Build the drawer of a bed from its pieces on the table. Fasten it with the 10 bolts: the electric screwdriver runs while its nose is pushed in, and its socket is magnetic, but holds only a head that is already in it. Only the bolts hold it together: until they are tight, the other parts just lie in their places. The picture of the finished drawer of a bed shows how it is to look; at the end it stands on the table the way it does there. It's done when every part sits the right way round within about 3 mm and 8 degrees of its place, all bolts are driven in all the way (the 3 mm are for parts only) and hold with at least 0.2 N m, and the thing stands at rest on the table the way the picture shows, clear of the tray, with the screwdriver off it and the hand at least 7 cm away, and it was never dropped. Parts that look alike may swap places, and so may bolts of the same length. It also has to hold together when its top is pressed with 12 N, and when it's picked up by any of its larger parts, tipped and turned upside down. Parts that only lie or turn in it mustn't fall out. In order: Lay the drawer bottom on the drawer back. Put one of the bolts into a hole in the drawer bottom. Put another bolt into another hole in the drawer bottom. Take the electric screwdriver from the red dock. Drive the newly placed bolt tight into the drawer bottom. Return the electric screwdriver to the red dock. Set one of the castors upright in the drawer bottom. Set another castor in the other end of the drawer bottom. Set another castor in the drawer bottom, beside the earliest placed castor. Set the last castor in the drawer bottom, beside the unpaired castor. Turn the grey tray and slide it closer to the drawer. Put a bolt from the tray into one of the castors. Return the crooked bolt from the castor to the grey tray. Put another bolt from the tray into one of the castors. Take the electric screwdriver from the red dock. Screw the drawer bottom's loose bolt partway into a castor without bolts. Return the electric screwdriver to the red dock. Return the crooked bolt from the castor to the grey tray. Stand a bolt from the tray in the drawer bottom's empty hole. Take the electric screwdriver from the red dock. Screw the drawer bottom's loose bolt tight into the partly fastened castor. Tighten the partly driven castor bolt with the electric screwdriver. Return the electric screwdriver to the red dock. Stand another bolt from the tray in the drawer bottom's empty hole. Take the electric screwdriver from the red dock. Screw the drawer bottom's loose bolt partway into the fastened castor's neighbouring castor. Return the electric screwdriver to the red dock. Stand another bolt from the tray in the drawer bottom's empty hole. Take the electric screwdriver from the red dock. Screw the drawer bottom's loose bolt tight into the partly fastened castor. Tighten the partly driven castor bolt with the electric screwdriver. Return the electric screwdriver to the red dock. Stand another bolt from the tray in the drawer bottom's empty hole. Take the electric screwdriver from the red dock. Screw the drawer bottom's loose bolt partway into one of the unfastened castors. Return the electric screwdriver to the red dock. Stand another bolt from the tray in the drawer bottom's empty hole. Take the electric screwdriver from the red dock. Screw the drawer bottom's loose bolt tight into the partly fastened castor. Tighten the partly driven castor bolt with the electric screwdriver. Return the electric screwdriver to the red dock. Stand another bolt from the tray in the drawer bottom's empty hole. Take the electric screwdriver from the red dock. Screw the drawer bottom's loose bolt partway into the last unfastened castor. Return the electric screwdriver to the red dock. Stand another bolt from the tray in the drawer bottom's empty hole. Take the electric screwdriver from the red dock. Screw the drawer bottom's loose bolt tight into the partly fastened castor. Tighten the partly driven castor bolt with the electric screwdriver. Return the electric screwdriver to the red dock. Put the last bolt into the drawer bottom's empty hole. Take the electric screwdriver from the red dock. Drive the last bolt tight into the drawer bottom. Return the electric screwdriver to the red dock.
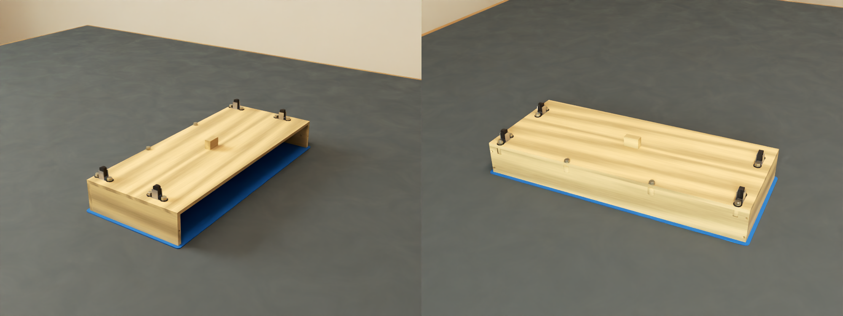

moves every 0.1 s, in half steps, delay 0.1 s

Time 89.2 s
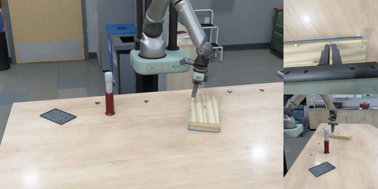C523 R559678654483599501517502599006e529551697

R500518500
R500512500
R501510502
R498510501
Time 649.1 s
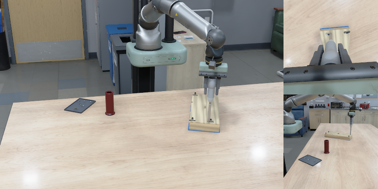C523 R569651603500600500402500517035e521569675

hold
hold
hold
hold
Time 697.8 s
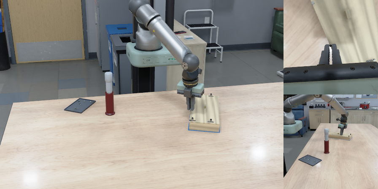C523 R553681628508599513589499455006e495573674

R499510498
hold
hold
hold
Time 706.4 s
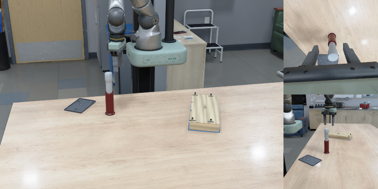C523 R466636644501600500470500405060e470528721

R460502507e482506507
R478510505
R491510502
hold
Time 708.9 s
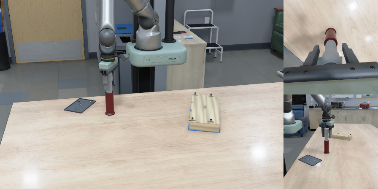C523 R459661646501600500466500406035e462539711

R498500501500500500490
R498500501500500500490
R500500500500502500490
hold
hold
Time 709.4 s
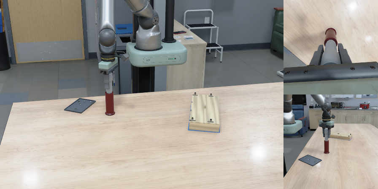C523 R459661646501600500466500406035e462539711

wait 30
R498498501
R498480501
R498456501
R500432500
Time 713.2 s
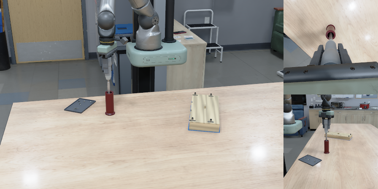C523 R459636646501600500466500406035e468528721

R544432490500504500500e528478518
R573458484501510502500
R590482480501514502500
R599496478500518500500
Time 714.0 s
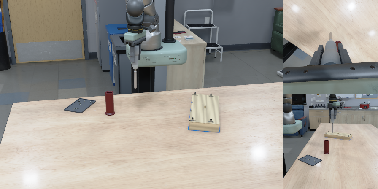C523 R495627638500600500447500415035e484525717

R597504479500520500500
R598504481500520500500
R598502481500518500500
R600504480500518500500e533518465
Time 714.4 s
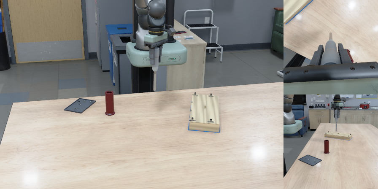C523 R517628634500600500435500424035e493527710

R599506478500518500500
R599512478499518498500
R600518480499518498500
R593528480500518500500
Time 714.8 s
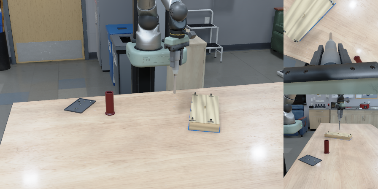C523 R539631630500600500425500434035e502532702

R584538483500518500500
R562548488500514500500
R538552489499508498500
R518546493
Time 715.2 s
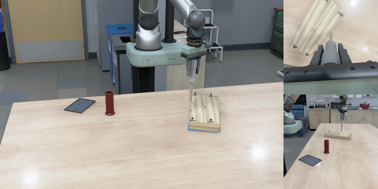C523 R554642627500600500418500442035e511539694

R506534498
R500518500
hold
hold
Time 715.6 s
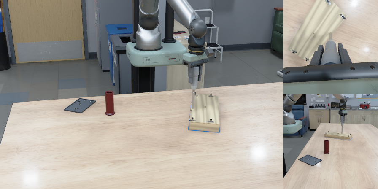C523 R554647626501600500418500442035e512542692

hold
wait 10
R497502505
R495506512
R493508514
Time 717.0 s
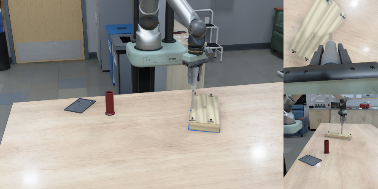C523 R554647628501600500418500442035e511541692

R495512509
R498510504
hold
R501500502
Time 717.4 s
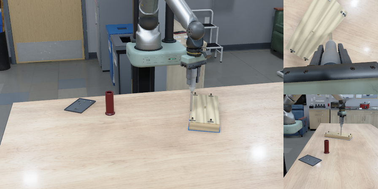C523 R553649629501600500418500442035e511541692

R501502502
hold
R503502500
R503500500500484500500
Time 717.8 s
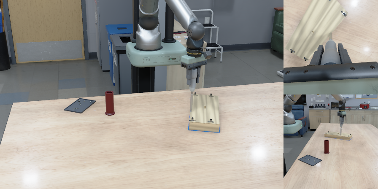C523 R553650629500600500418500442035e511541692

R502500499500464500500
R500500500500452500500
R501500502500450500500
R500500503500450500500
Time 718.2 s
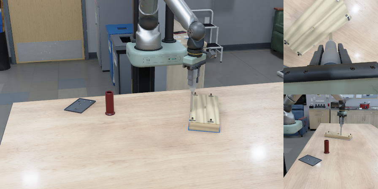C523 R553650629500600500437500422035e510542691

R498500504502448499500e476508493
R497500500500448500500
R497498497500450500500
R500498497500450500500
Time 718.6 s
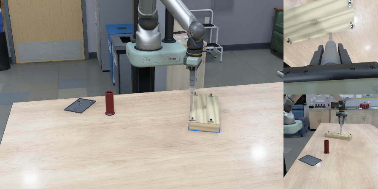C523 R553650629500600500477501403035e505544689

R503498497500450500500
R504498502500450500500
R504498505497450500500
R501498507499450498500
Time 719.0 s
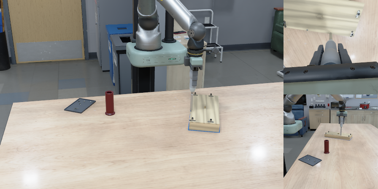C523 R554650629500600500516500401035e502546688

R497498505500450497500e475510495
R496498501502450499500
R500498500502450499500
R502500499503466500500
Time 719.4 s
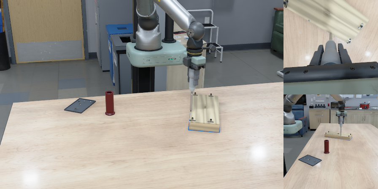C523 R553650630501600500552500415035e498548687

R500500500501486502500
R500500500
hold
hold
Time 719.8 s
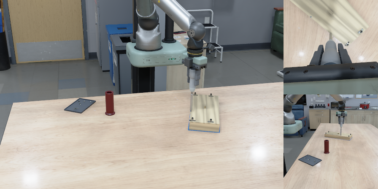C523 R553650629500600501557501418035e498549686

hold
hold
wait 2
R500498500500496500500
R498498501500472500500
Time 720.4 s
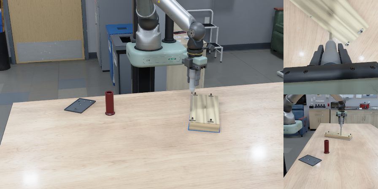C523 R553650629500600501557501418035e498549686

R498498501500444500500
R498498501500432500500
R498498501500430500500
R498496501500440500500e477516491
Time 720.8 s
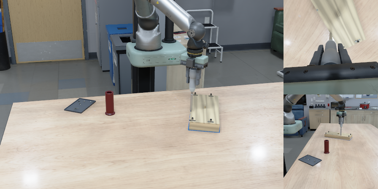C523 R553650630500600501589500455035e494551685

R498496501500454500500
R497494500500468500500
R500494500500476500500
R500492500501486502500
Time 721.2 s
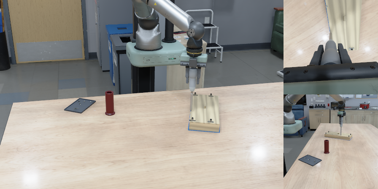C523 R553649630500600500598500481035e491553684

R500492500
R501488502
R501486502
R502486506
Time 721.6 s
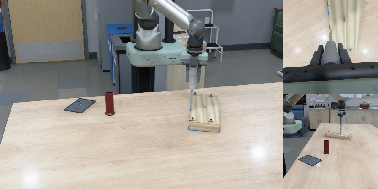C523 R553647630499600501599501483035e491552685

R500488510
R502490512
R502494509
R502496506
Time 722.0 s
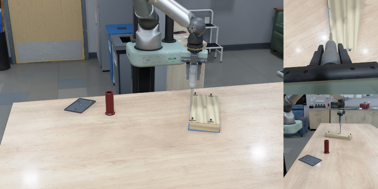C523 R554646632499600501598501483035e491550686

hold
hold
hold
hold
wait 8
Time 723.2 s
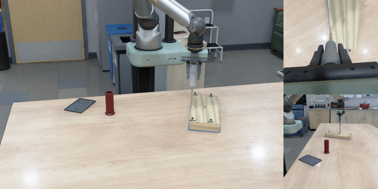C523 R554645632499600501598501483035e491550686

R500496497
R503488482
R508482462501500504500
R512486439502500509500
R517494424500500510500
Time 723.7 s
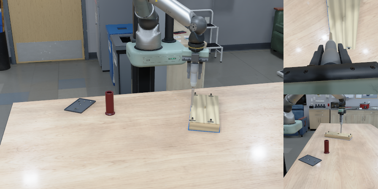C523 R555643626497600502598503483035e496554683

R517502424500500510500
R513504435500500510500
R507510455
R502514475
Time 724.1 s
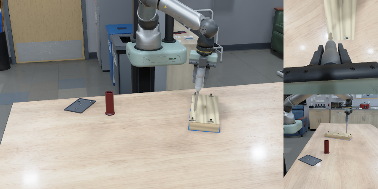C523 R558643612490599503598510483035e506563677

R500510490498500501500
hold
hold
hold
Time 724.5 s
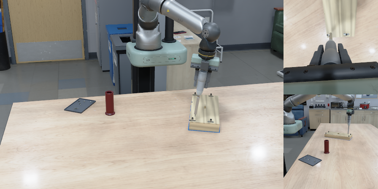C523 R558646609489599502598511483035e508566676

hold
hold
hold
hold
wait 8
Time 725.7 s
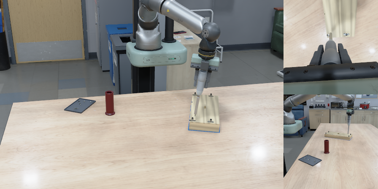C523 R558646609489599502598511483035e508566676

hold
hold
hold
hold
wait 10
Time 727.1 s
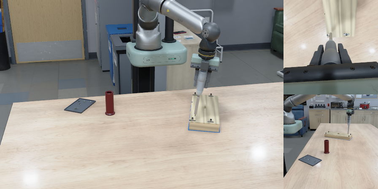C523 R558646609489599502598511483035e508566676

hold
hold
hold
hold
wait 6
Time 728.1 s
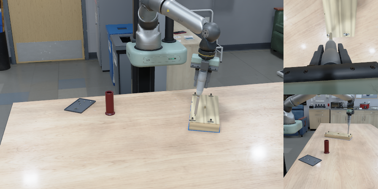C523 R558646609489599502598511483035e508566676

hold
hold
hold
hold
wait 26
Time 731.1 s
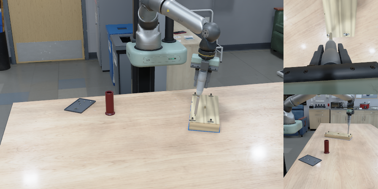C523 R558646609489599502598511483035e508566676

hold
hold
hold
hold
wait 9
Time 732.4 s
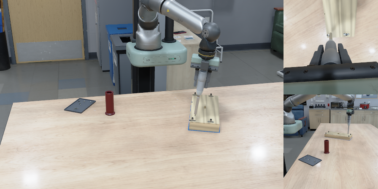C523 R558646609489599502598511483035e508566676

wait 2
R499502493
R497506487
R497510484
R497508487
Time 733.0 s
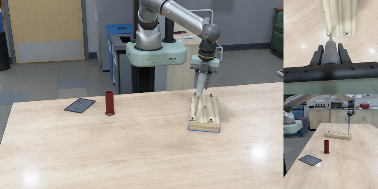C523 R558647607489599503598511483035e509567675

R499506493
hold
R500502500
hold
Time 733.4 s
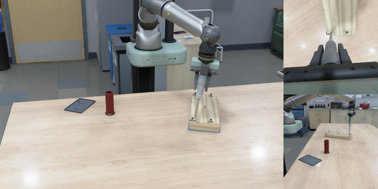C523 R558648606489599502598511483035e510569674

R500502500
hold
R500502500
R500504500
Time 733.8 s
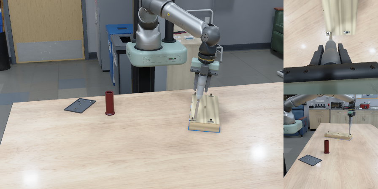C523 R558649606489599502598511483035e510569674

hold
R500500500
hold
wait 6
R503500500
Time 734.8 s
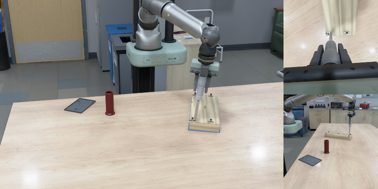C523 R558650606489599502598511483035e510570674

R503502500
R500502500
R500502500
hold
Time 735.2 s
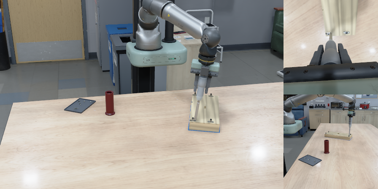C523 R558650606489599502598511483035e510570674

R500500500
hold
hold
hold
hold
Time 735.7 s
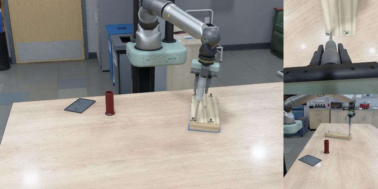C523 R558650606489599502598511483035e510570674

hold
hold
R498500501
R495500504
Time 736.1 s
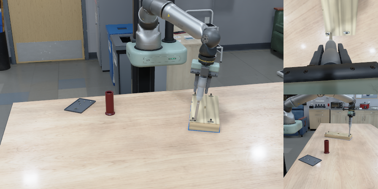C523 R558650606489599502598511483035e510570674

R494500502
R497500497
R502500496
R506500498
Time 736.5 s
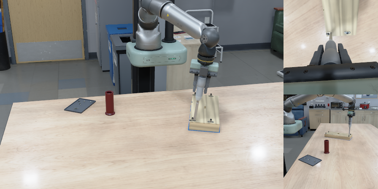C523 R557650606489599503598511483035e510570674

R504500502
R498500504
hold
R500500500
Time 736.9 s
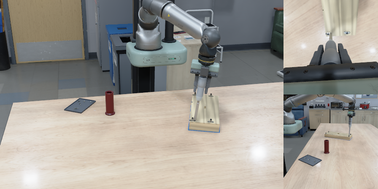C523 R558651606489599502598511483035e509569674

R499500498502500499500e493508498
R494498499499500496500
R488498502498500491500
R485500504498500488500
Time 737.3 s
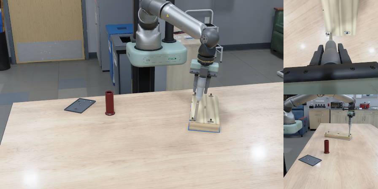C523 R557651606492600502598508483035e506569674

R485500504500500490500
R487500503498500491500
R491500502499500496500
hold
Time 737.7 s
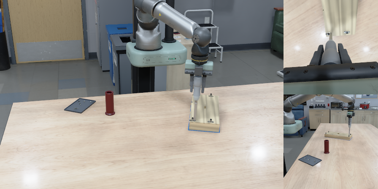C523 R554650607500600500598500483035e499568675

R500500500
hold
hold
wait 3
R498502501
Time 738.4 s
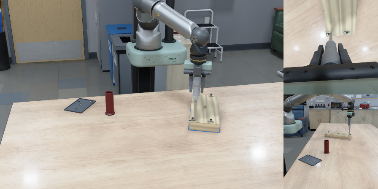C523 R554650607500600500598500483035e499568675

R498504501
R498506501
hold
R498508501
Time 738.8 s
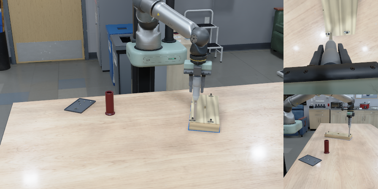C523 R554651607500600500598500483035e499567675

hold
R500508500
hold
hold
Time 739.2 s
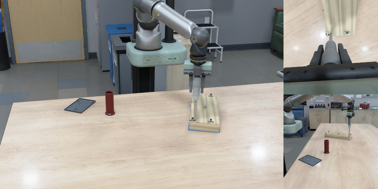C523 R554651607500600500598500482035e500568675

R500508500
hold
hold
hold
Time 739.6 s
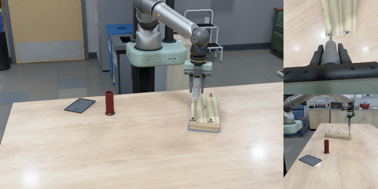C523 R554651607500600500598500482035e500568675

hold
hold
hold
hold
